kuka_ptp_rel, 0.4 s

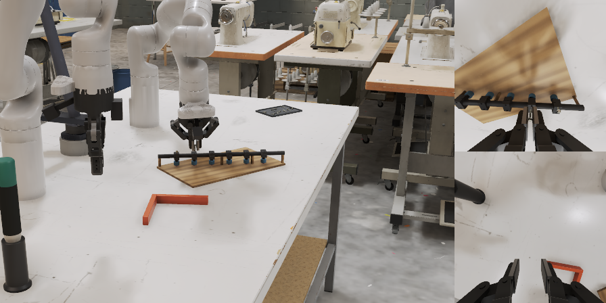R joints 3 15 37 121 -12 48 68, 349 -481 931, 0 -1 -100, -45 89 -1, 34. L joints 36 60 -38 68 34 88 -12, 381 -36 842, -13 39 -91, -90 -44 -5, 6. Camera 946 -1486 1326, -30 90 -31, 95 32 1

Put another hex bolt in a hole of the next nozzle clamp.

L: PTP_REL {A1 0.37, A2 0.74, A3 0.40, A4 -0.21, A5 0.24, A6 -0.22, A7 -0.19}
L: GRIP(5.5)
